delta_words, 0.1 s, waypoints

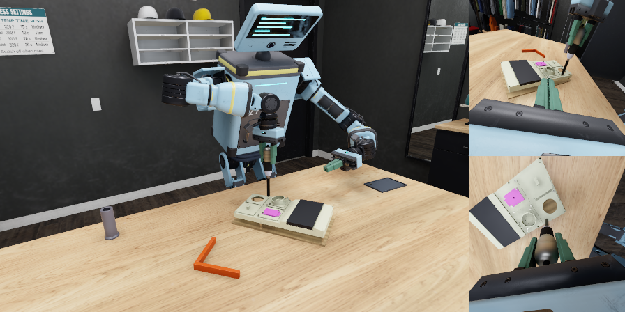R 109 336 970, 0 100 0, -71 0 71, 34. L 337 389 988, -87 19 -45, -46 0 89, 2. Base. Camera 1294, -2 31 95, 100 5 0

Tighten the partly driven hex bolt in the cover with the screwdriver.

R down 5 tipaway 0 close 34 L down 1 away 1 tipaway 0 close 2 B500500500
